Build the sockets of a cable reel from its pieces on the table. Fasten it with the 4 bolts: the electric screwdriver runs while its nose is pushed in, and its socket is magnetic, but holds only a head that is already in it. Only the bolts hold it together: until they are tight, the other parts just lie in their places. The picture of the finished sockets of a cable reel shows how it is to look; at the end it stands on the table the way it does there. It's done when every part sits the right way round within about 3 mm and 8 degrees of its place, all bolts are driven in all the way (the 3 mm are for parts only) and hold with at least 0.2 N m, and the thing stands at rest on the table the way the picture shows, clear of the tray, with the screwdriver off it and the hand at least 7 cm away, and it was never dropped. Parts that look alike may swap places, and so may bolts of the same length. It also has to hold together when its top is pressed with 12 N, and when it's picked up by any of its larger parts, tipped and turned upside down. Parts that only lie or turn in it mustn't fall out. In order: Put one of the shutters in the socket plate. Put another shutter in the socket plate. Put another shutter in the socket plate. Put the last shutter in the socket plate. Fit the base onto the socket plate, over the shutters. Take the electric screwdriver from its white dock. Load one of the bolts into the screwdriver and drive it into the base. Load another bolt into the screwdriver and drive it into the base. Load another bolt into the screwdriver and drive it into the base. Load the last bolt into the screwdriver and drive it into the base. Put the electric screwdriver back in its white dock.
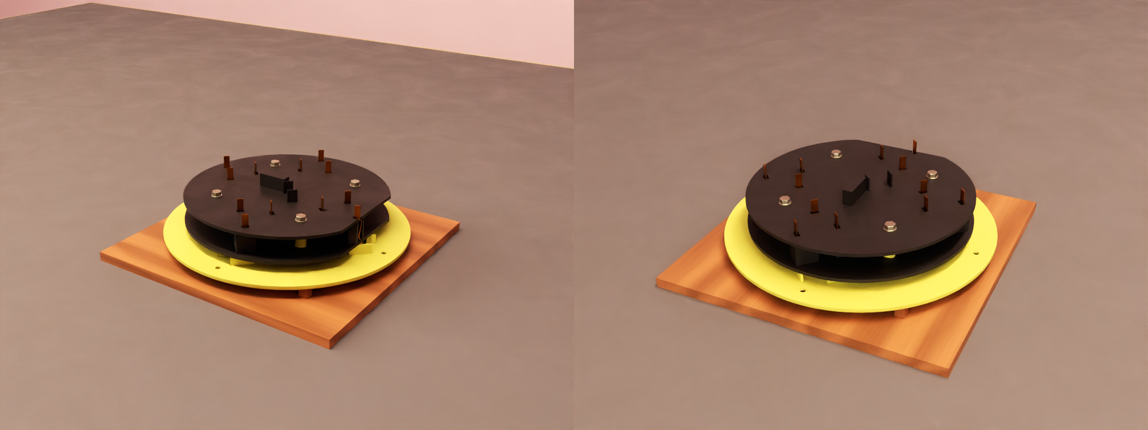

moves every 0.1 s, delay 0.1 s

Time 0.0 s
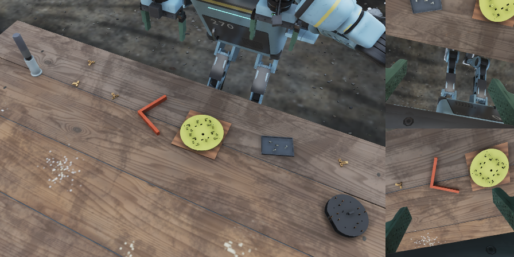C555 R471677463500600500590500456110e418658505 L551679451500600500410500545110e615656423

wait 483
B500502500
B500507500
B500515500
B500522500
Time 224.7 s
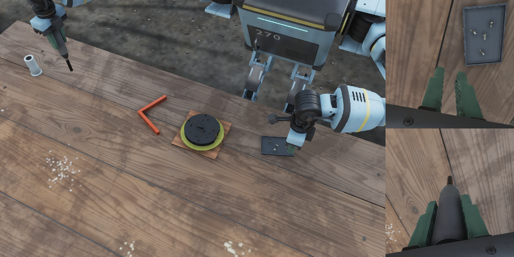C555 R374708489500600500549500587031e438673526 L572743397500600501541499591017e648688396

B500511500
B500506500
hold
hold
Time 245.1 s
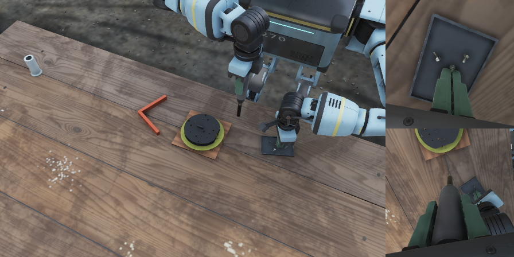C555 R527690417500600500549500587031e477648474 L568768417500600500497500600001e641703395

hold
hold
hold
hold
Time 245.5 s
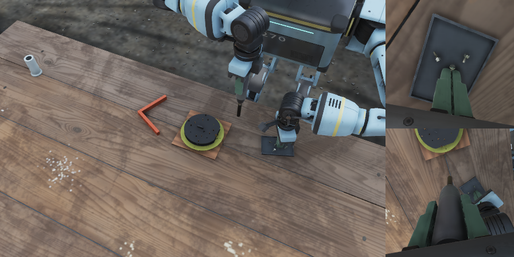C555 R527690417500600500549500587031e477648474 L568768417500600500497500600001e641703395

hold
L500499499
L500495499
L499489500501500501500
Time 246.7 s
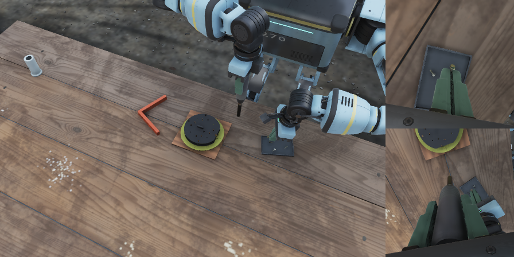C555 R527690417500600500549500587031e477648474 L558755417476596512510490599002e647701395

L478486500506506517500
L479487500505506518500
L479487500504506518500
L479487500504506518500
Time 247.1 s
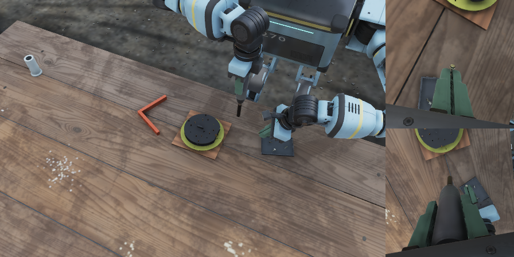C555 R527690417500600500549500587031e477648474 L549749417453585523523486596002e651705396

L480486501504505518500
L480486501504505518500
L480486501503505518500e500512504
L479486501503504518500
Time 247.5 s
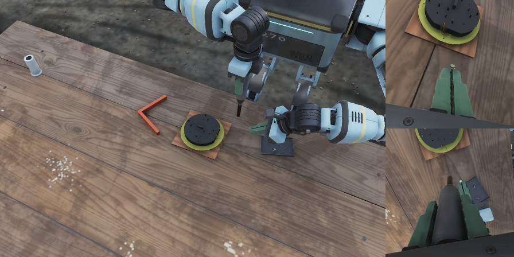C555 R527690417500600500549500587031e477648474 L540743417435568532534489593002e652711398

L479485500503504519500
R500501500 L482487500502504517500
R500505500 L485488500502503515500
R499507501 L489491501502501511500
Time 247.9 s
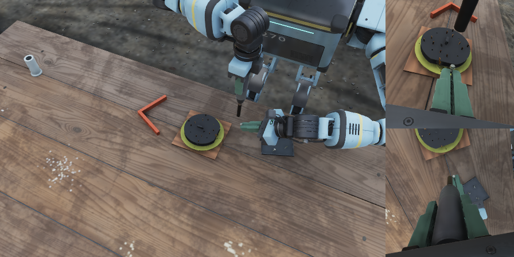C555 R527690417500600500549500587031e477648474 L531737417421548539542496590002e651718401

R499506501 L493495500501500507500
R500504501 L497497500500501504500
hold
L500500500
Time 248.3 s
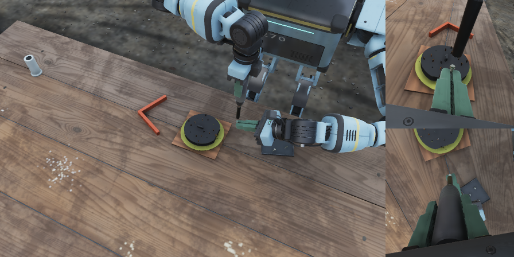C555 R526693417500600500549500587031e476649474 L527734417417537541544500590002e649722403

hold
hold
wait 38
R500502500
R501506500
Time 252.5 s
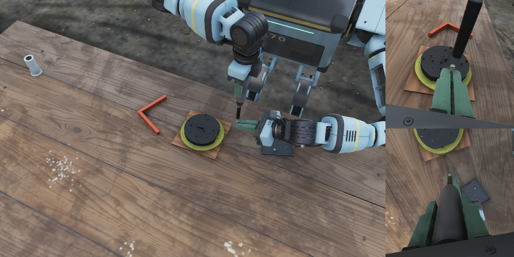C555 R527693417500600500549500587031e476649474 L527734417417537541545500590002e649722403

R501509500e500500500
R500508500
R500506500
R500504500 L500499500
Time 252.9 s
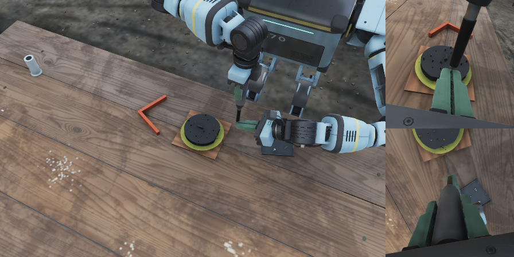C555 R527697417500600500549500587031e476650474 L527734417417537541545500590002e649722403

R500502500
hold
R499500501
hold
R499501501
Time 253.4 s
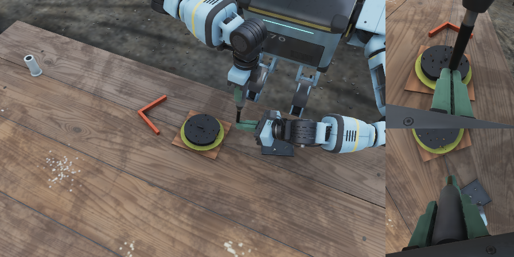C555 R527698417500600500549500587031e475651474 L527734417417537541545500590002e649722403

hold
L500499500501500502500
R500500500 L499499501503500505500
L499499501505500509500
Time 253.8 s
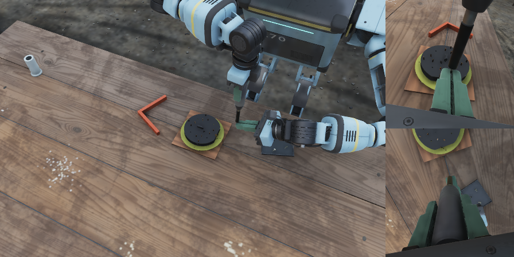C555 R526698417500600499549501587031e475651474 L527734417417537542545500590002e649723403

L499499501506500511500
L499499501505500509500
L499499501504500507500
hold
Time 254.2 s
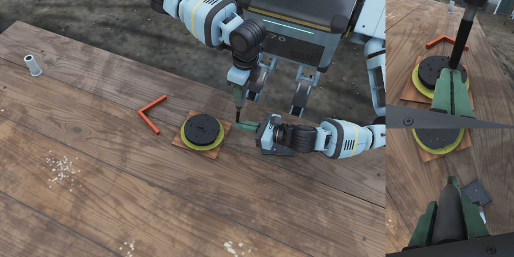C555 R526698417500600500549500587031e475651474 L527734417413522544545499589002e650731408

L500499500501499502500
hold
hold
hold
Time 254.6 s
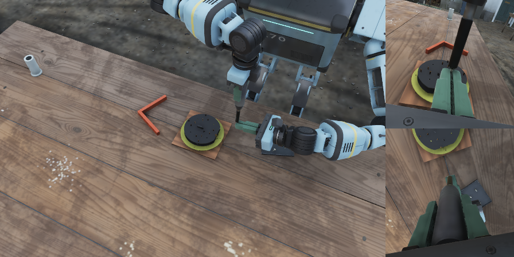C555 R526698417500600500549500587031e475651474 L527734417412518543544499590002e650733410

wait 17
R501500500
hold
R501500500500495500500
R500500500500488500500
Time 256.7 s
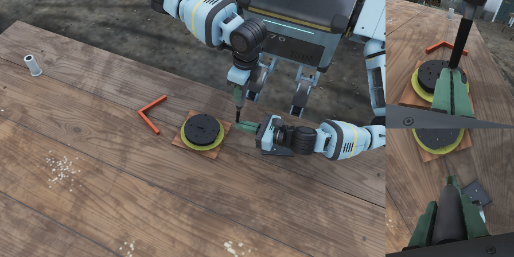C555 R526698417499600500549501587031e475651474 L527734417412518543544499590002e650733410

R500500500500484500500
R500500500500483500500
R500500500500483500500
R500500499500483500500
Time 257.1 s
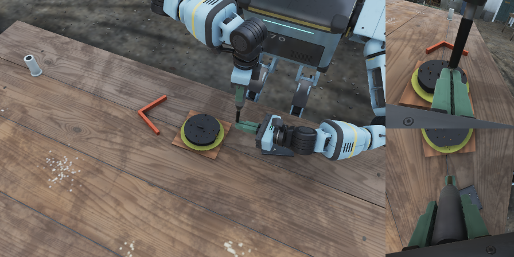C555 R526698417499600500526501596031e475652473 L527734417412518543544499590002e650733410

R500500499500483500500
R500500500500483500500
R500500500500483500500 L500500501500501500500
R500500500500483500500
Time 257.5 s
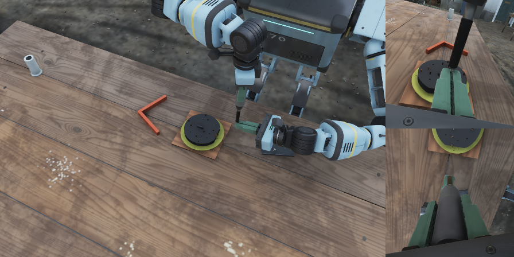C555 R526698417499600500500500600031e475653472 L527734417412518543544499590002e650733410

R500500499500483500500
R500500500500483500500 L500499500
R500500500499483500500 Le501496499
R500500500500483500500
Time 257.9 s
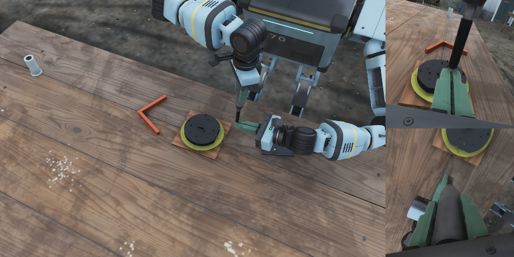C555 R526698417499600500474500597031e475655472 L527734417412518544545499590002e650733409

R500499499500483500500
R501500500500483500500
R501499500500483500500
R500499500500483500500
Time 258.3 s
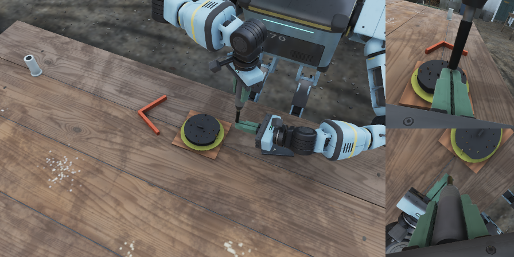C555 R527698416499600500450500587031e474656471 L527734417412518544545499590002e650732409

R500499500500490499500
R500500500499500499500
R500500500499506500500
R500499500500508500500
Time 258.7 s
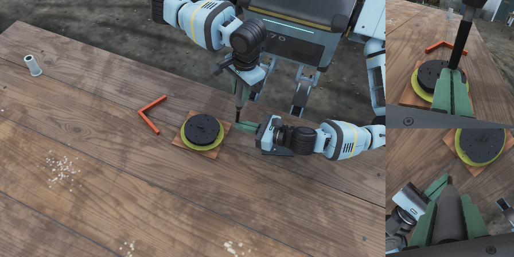C555 R527698416500600500442500582031e474657471 L527734417412518544545499590002e650732409

R500499500500506500500
L500500500
R500498500
hold
hold
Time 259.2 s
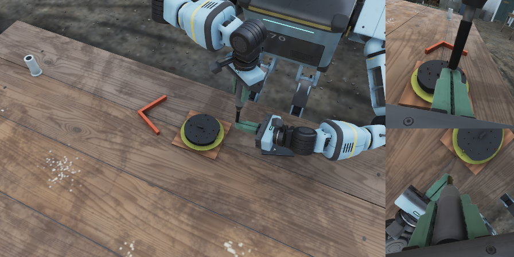C555 R526698416500600500448500585031e474657471 L527734417412517544545499589002e650732409

R501498500
hold
hold
R500498500
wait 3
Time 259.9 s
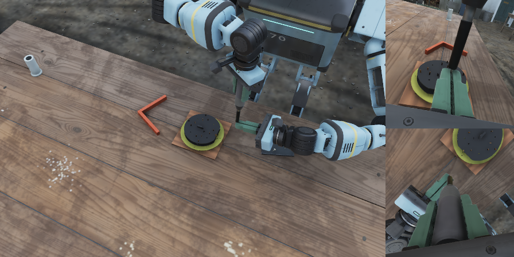C555 R527698416499600500448500585031e474657471 L527734417412517544545499589002e650732409

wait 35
L500501500500500500514
L500501500500500500510
hold
hold
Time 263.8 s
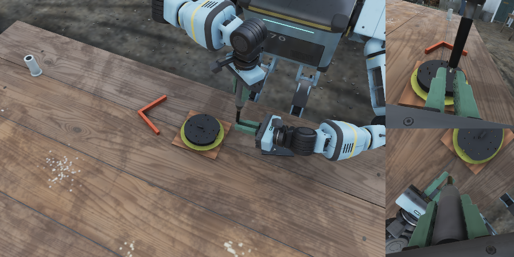C555 R527698416500600500448500585031e474657471 L527734417412517544545499589012e650732409

R499498501 L501500500
R499496501 L503500499
R495496504 L503500498499500498500
R489499509 L501501499498500496500
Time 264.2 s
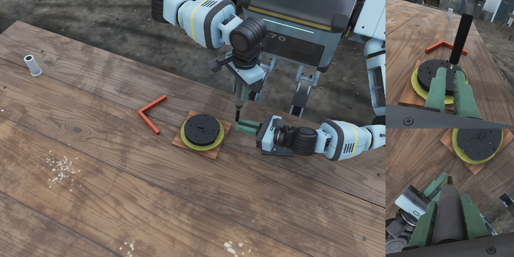C555 R526697417500600500448500585031e474656471 L527734417412518544545499590012e651732410

R480506516 L496504503497500494500
R472514522 L489509507495500491500
R466521526 L483512511493500488500
R464525529 L477514514492500486500
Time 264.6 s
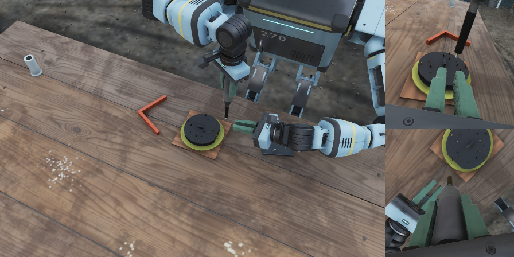C555 R516701424500600499448501585031e466659478 L524737419415530543545500590012e649728406

R464527529e471515536 L474515515492500485500
R465527527 L474515515492500484500
R470524524 L475515515492500484500
R477522519 L476515515492500485500e457479496
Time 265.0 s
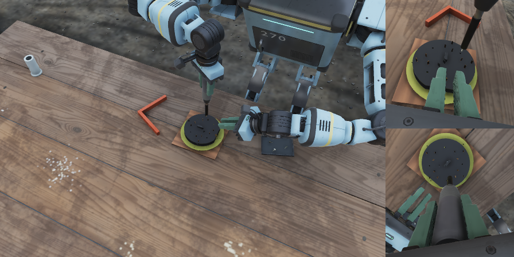C555 R500713436500600499448500585031e453666493 L513744425425554538545500589012e634719401

R485518512 L478516514492499486488
R493515506 L481517511493499488500
R498510502 L486516508495500491500
R500506500 L491514506497500494500
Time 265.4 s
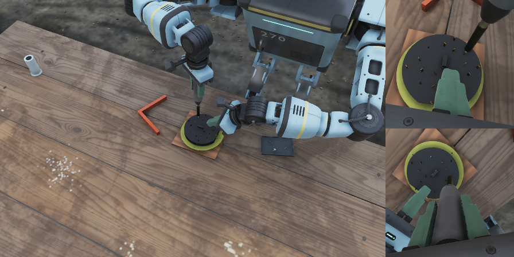C555 R495721441500600499448500585031e448672501 L504751430437571531544500590000e616712400

R500503500 L495511503
L499508502499500499500
L500504500
L500501500
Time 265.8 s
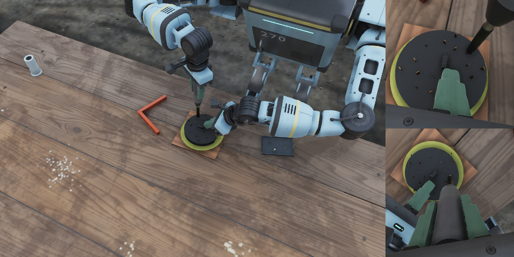C555 R495723441500600500448500585031e448673501 L502755432440574529544500590000e611712402

hold
hold
hold
hold
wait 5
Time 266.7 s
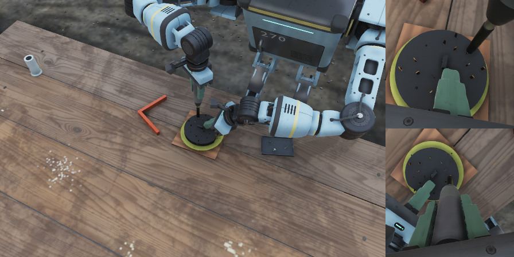C555 R495723441500600500448500585031e448673501 L502756432440574529544500590000e611712402

hold
hold
hold
hold
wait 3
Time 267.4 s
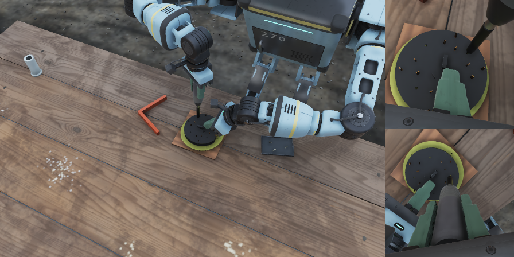C555 R495723441500600500448500585031e448673501 L502756432440574529544500590000e611712402

hold
hold
hold
hold
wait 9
